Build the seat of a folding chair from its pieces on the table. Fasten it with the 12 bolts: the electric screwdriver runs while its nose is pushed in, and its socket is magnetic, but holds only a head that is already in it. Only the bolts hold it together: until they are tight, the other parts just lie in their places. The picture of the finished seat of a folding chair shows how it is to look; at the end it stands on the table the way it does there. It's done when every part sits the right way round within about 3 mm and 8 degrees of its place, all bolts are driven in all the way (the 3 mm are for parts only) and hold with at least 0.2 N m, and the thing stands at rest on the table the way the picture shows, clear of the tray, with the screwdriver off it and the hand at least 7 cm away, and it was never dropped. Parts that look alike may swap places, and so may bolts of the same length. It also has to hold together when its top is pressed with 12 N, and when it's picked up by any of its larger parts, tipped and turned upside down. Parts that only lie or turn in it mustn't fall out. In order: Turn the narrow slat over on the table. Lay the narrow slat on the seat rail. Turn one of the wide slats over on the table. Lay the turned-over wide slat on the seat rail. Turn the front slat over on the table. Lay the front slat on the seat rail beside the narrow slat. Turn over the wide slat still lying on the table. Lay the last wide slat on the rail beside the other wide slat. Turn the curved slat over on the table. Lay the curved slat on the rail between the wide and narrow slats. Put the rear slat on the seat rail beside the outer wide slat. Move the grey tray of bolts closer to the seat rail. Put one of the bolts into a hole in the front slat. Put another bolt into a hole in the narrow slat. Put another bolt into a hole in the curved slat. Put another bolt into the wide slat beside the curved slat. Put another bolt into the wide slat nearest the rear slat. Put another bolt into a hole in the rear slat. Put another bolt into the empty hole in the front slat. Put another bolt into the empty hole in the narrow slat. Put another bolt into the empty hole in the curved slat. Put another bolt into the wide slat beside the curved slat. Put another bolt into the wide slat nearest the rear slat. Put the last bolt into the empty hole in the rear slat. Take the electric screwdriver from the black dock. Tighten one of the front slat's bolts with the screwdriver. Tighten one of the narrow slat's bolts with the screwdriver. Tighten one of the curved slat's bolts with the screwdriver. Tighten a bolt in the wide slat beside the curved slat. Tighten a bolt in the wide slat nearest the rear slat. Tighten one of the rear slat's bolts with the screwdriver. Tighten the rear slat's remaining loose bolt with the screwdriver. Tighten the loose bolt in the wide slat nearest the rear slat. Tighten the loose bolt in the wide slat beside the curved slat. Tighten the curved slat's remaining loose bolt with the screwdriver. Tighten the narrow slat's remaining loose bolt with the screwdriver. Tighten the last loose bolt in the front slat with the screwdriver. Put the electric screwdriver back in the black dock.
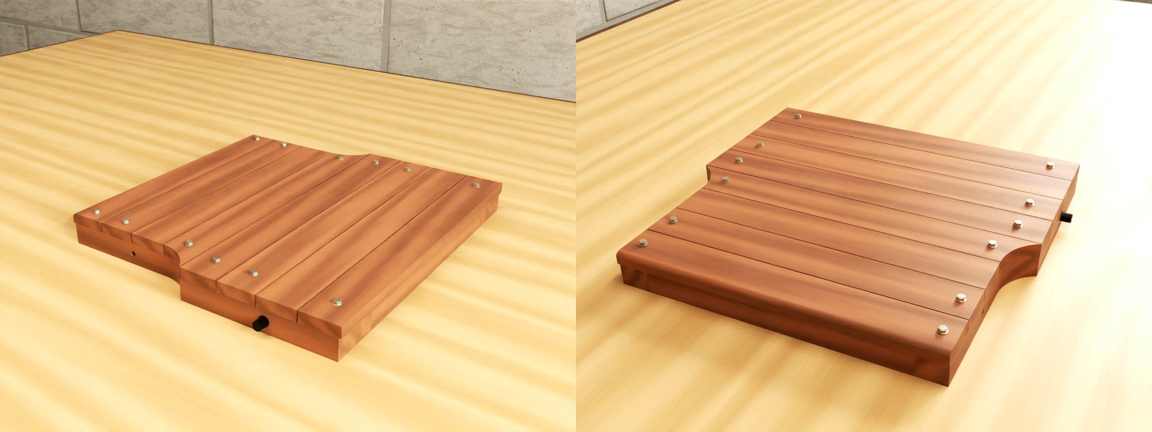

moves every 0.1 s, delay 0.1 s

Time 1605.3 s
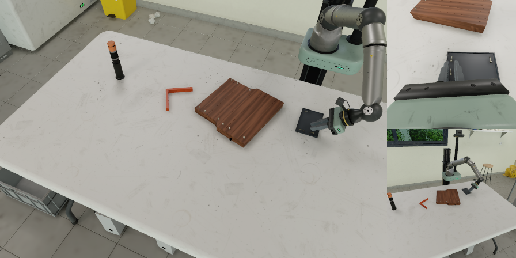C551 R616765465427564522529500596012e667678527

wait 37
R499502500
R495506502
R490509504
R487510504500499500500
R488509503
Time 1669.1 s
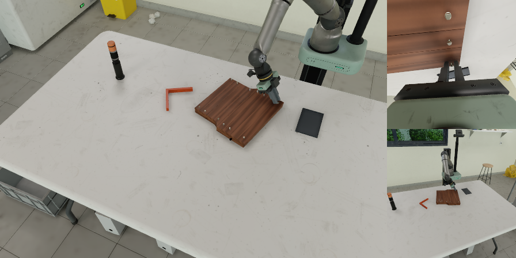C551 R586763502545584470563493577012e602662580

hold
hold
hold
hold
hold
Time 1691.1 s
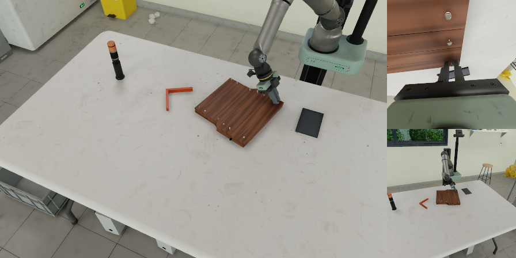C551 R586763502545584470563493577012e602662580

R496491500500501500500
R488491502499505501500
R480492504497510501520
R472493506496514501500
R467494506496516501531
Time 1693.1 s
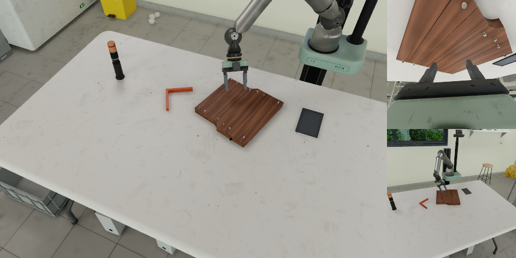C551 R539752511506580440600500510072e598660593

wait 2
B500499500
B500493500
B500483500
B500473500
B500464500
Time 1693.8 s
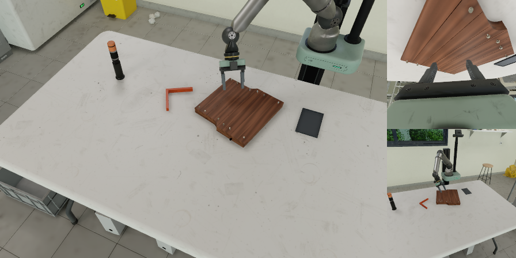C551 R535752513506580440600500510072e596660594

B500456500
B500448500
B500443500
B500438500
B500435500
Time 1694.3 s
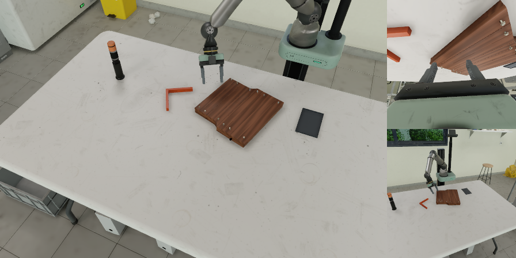C551 R513752523506580440600500510072e573660605

B500433500
B501433500
B501434500
B500437500
B500440500
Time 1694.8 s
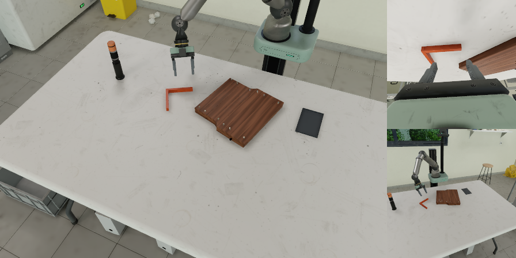C551 R479752538506580440600500510072e539660620

B500445500
B500452500
B500460500
B500469500
B500478500
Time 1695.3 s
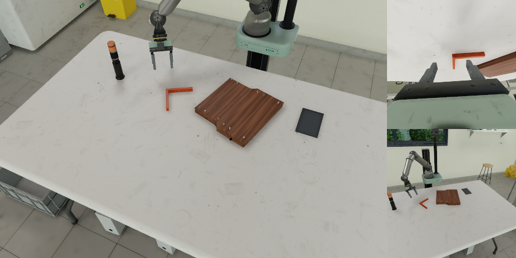C551 R454752550506580440600500510072e513660632

B500487500
hold
hold
hold
hold
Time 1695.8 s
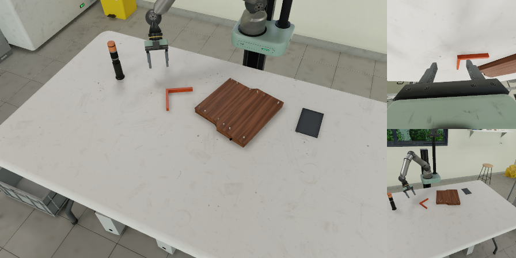C551 R448752553506580440600500510072e507660635

hold
hold
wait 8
R495497502500503500500
R485491505499508500500
R475485508498512500500
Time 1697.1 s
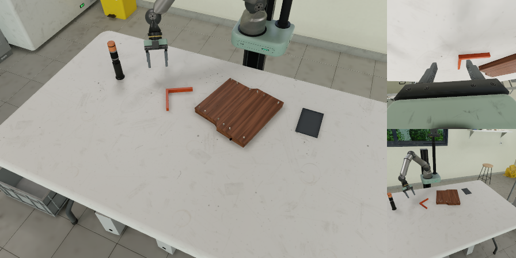C551 R446751553504580440600500506072e508660635

R467482511498516500500
R463480513498518501500
R463479513498519501500
R464478513498519500500
R465478513498519501500
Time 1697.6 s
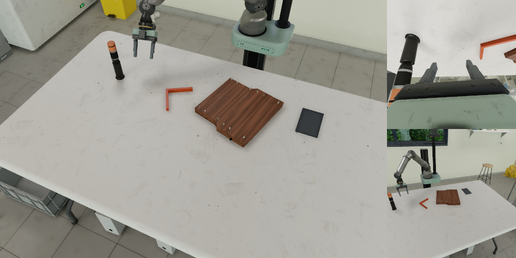C551 R429742559486577438597500478072e509658636

R464477514499519501500
R463476513499519501500
R463480511498518501500
R464486508498517502500
R471495503499512501500
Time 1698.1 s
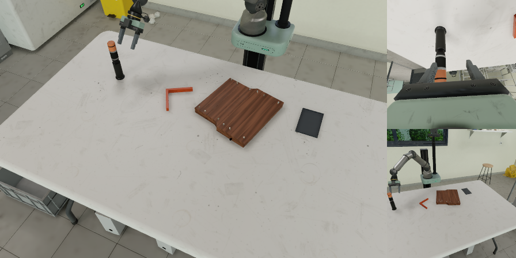C551 R409730566464575445584500445072e510658633

R482505496500506501500
R490509494
hold
hold
hold
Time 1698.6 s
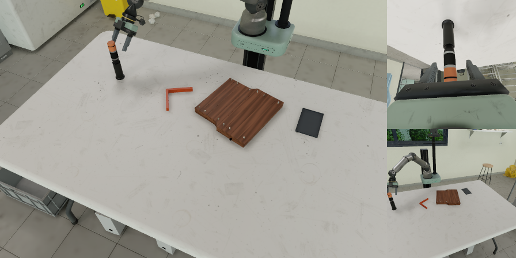C551 R399730565457574449577501436072e506663628

hold
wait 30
R498502499500500500503
R492507496
R487514493500500499484
R486518490
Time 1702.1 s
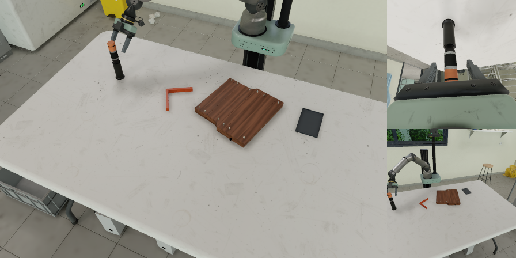C551 R397732564457574449577501436075e505665627

R488518489499500500488
R491515489
R494512492
R497506496
hold
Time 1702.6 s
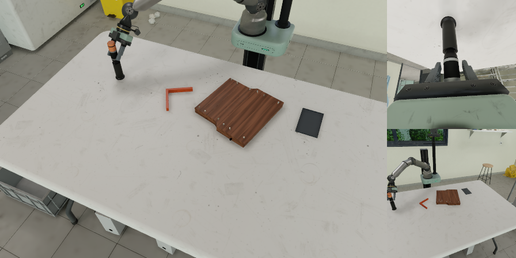C551 R392740559457574449577499436052e499675624

hold
R500500500500500500460
R500500500500500500460
R500500500500500500460
R500501500500501500490
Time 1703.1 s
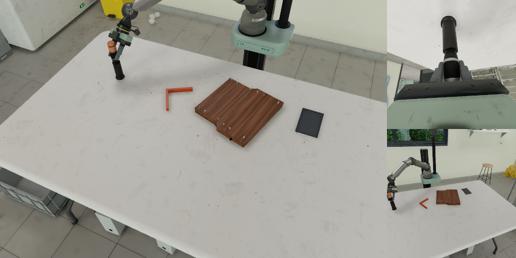C551 R392741559457574448577500436036e499676623

R500501500500501500490
R500501500500500500490
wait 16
R500497500
R500488500
R500476500
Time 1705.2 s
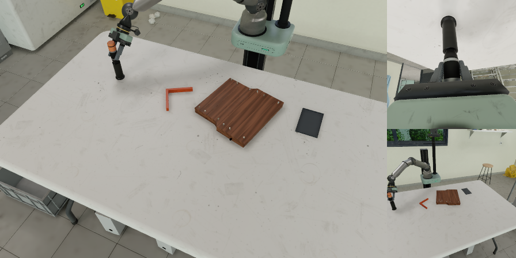C551 R392740559457574449576499435036e499675623

R500466500
R500464500
R500463501
R499463501
R499463500
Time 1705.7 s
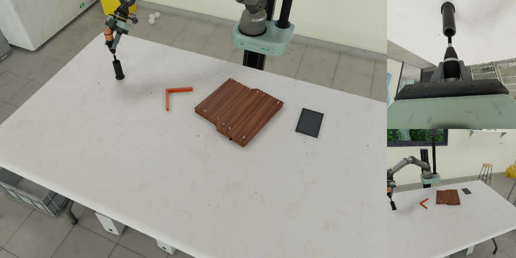C551 R392724559457574449576500435036e501672623

R500468500
R500477500
R504487498500499501500
R512494492500496500500
R523498485500492500500
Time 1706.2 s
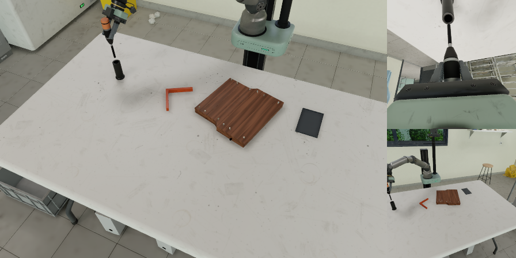C551 R393710558457574448577500437036e502671623

R534503477500487500500
R542505472500484500500
R545507470500484500500
R545508469500484500500
R545507470500484500500
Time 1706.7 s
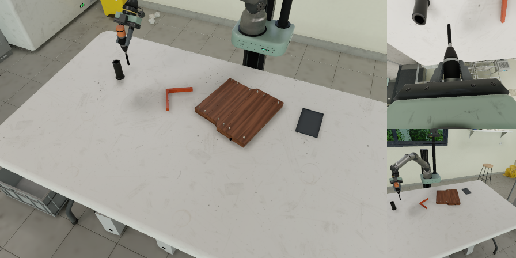C551 R414713545472574439591500458036e509662624

R546507471500483499500
R546507472500483499500e510493495
R546508473500484500500
R547507473500484500500
R547506472500483500500
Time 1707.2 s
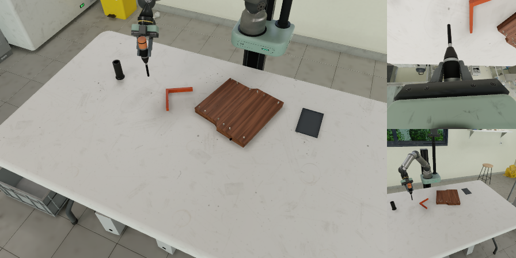C551 R440718529492574434599500488036e515657622

R546507472500484500500
R546507472500484500500
R546506472500483499500
R545507472500484499500
R545506473500484500500
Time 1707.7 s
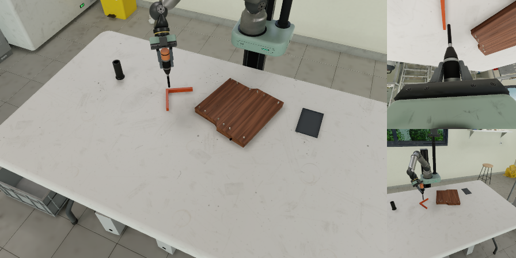C551 R465722513514575435598500520036e518657617

R545505473499484500500
R545506473499484500500
R544507473500484500500
R541506475500485500500
R533506481500488500500
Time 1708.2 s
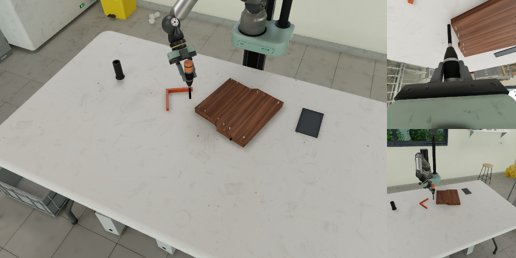C551 R491725499532574442587500549036e519661609

R520507489500493500500
R509507495500497499500
hold
hold
hold
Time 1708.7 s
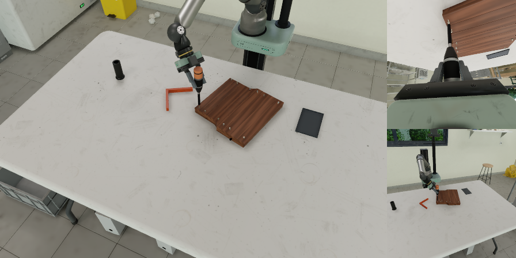C551 R498729494538574445582499557036e519665603

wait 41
R501502499
R501505498
R501506499
R500505500
R500503501
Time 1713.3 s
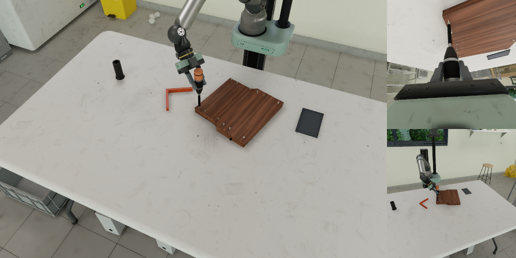C551 R499731494538574445582499557036e519666603

R500502501
R500501500
R500502500
R500502500
R501502500
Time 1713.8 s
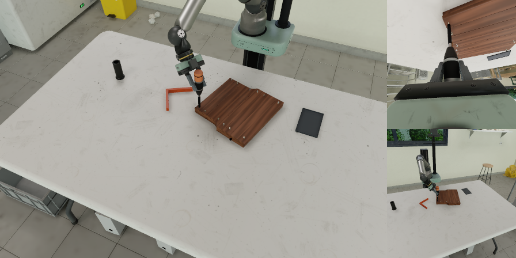C551 R499733494538574445582499557036e519666603

R500503500
R500504501
R500504500
hold
hold
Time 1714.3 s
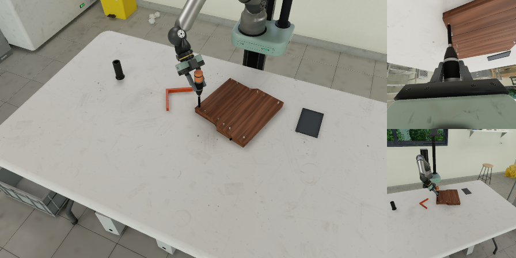C551 R499733494538574445582500557036e519666603

hold
hold
hold
R500503500
hold
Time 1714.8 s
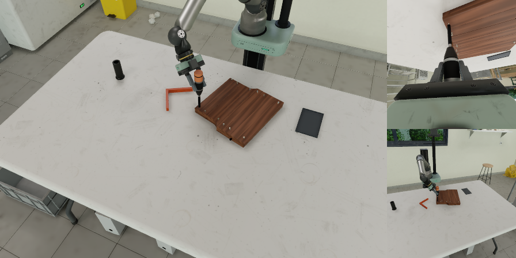C551 R499733494538574445582500557036e519666603

R500504500
R500506500
R500506500
R500506500
R500506500
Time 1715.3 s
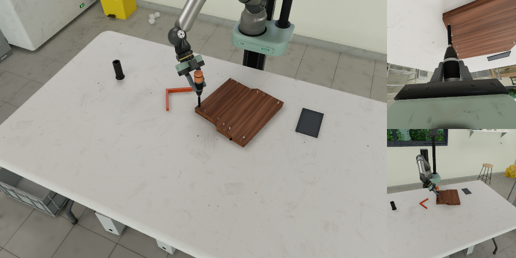C551 R499734494538574445582500557036e518666603

R500507500
hold
R500507500
R500507500
hold
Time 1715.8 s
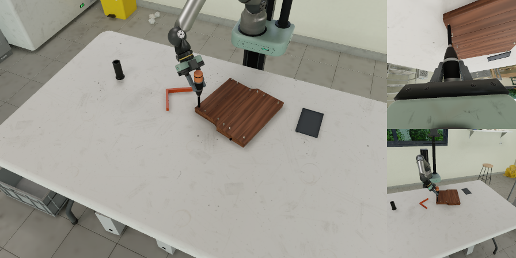C551 R498734494538574445582500557036e518666603

R500507500
hold
R500507500
hold
hold
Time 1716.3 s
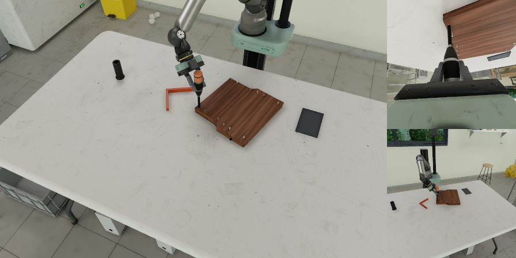C551 R498734494538574444582500557036e518667603

hold
hold
Re496504501
hold
hold
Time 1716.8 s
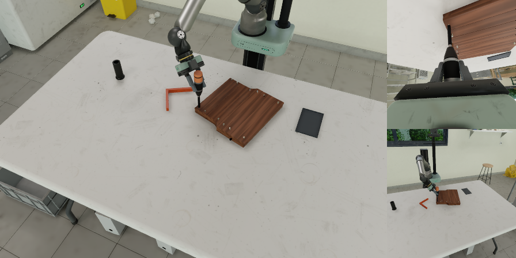C551 R498734494538574445582500557036e518667603

hold
R500506500
R500507500
hold
hold
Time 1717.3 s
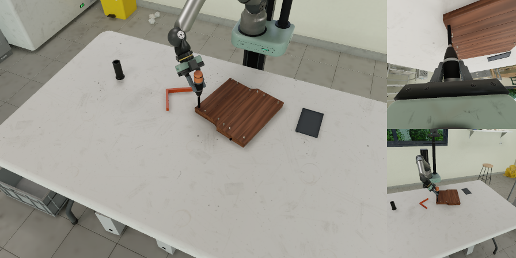C551 R498734494538574445582500557036e517667604

R500507500
hold
hold
R500507500
hold
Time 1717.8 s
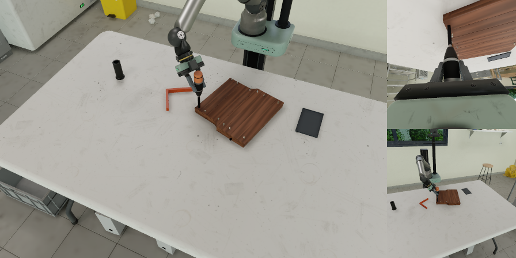C551 R498735494538574445582500557036e517667604

hold
hold
R500507500
hold
hold
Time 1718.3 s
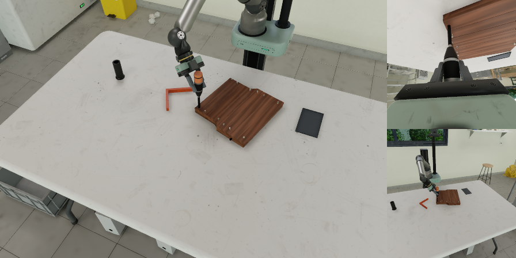C551 R498735494538574445582500557036e517667604

R500507500
hold
R500507500
hold
R500507500
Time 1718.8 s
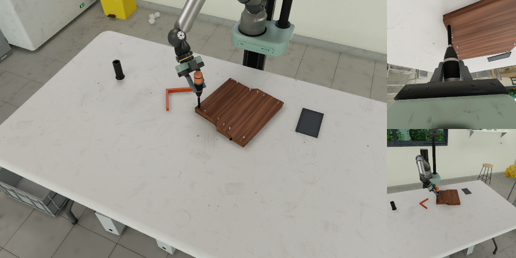C551 R498735494538574445582500557036e517668604

hold
R500507500
hold
R500507500
hold
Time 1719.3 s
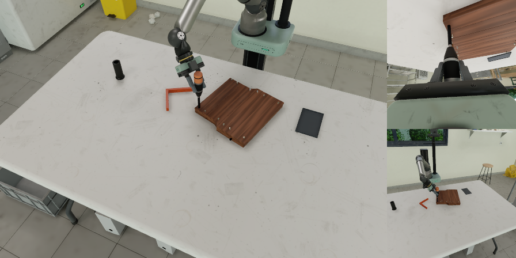C551 R498735494538574445582500557036e517668603

R500507500
hold
R500507500
hold
R499508500500500500500
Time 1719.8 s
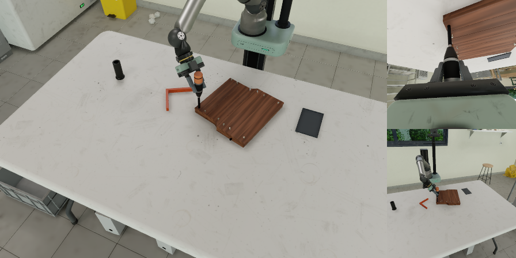C551 R498735494538574445582500557036e517668603

hold
hold
hold
R500507500
hold
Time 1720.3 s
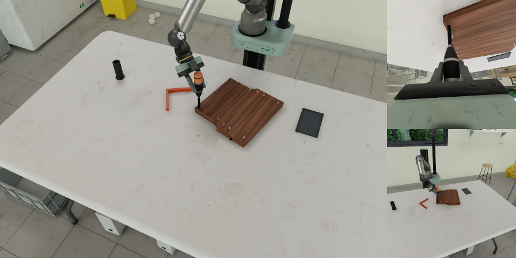C551 R498735494539574444582500557036e517668604

hold
hold
hold
hold
Re489507505
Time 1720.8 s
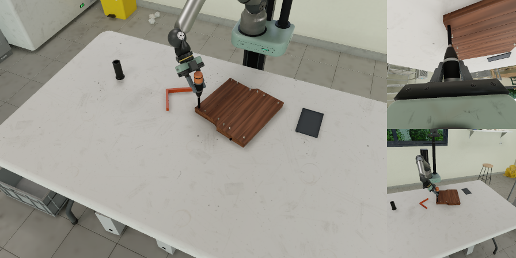C551 R498735494538574444582500557036e517668604

hold
R499507500
hold
hold
hold
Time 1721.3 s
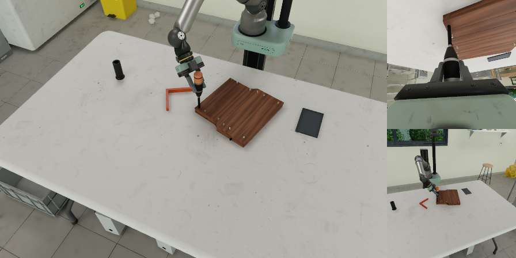C551 R498735494538574444582500557036e514669605

hold
hold
hold
hold
hold
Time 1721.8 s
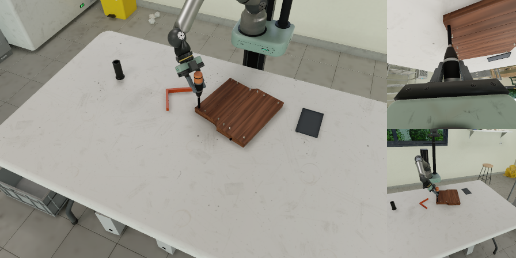C551 R498735494538574444582500557036e514669605

hold
hold
hold
hold
hold
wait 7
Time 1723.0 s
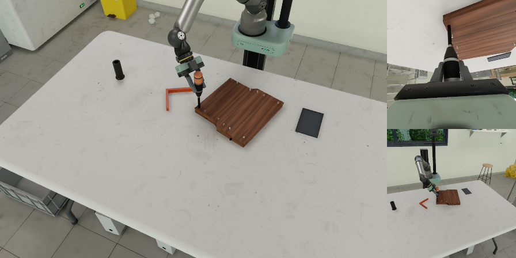C551 R498735494538574444582500557036e514669605

hold
hold
hold
hold
hold
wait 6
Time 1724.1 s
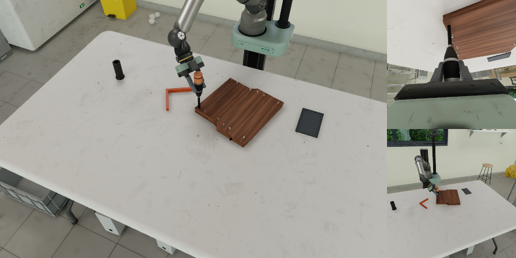C551 R498735494538574444582500557036e514669605

hold
hold
hold
hold
hold
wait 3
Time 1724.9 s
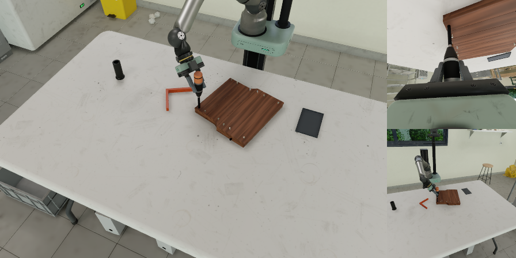C551 R498735494538574444582500557036e514669605

hold
hold
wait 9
R500503500
R500491500
R500482500
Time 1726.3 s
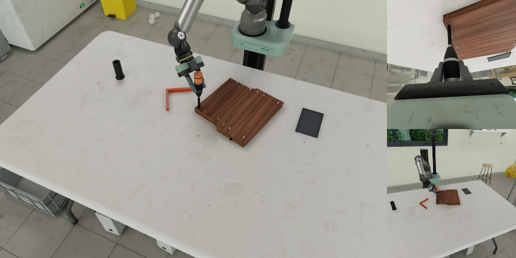C551 R498735494538574444582500557036e514669605

R500483499
R502489498
R506495495
R511495491
R515496488500500501500
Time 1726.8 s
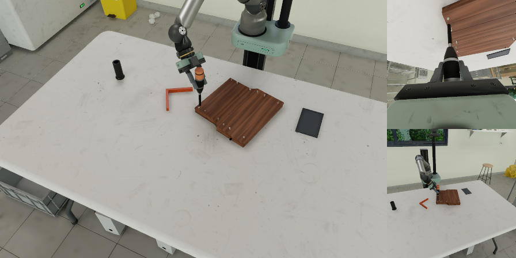C551 R500729493538574445582500557036e517667605

R515498488
R510501493500500500500
R504504497
hold
hold
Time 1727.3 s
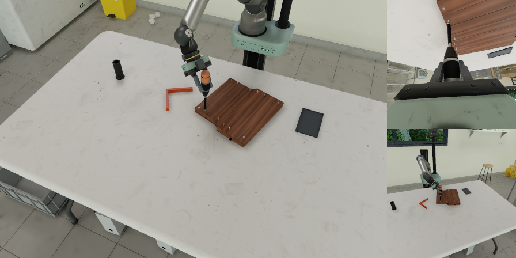C551 R506730488538575445582500557036e519667602

hold
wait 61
R500500500
R499501499
R499503498
R499503499
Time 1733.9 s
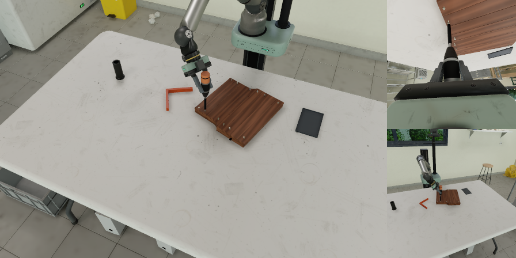C551 R505730488538575445582500557036e519667602

R499503501
R499502501
R500502500
R501501499
R501501500
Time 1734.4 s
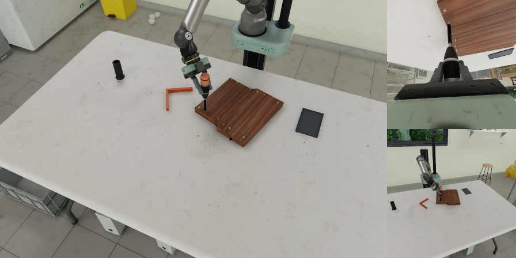C551 R505732488538574445582500557036e518668601

R500501500
R500502501
R499503501
hold
R500503500
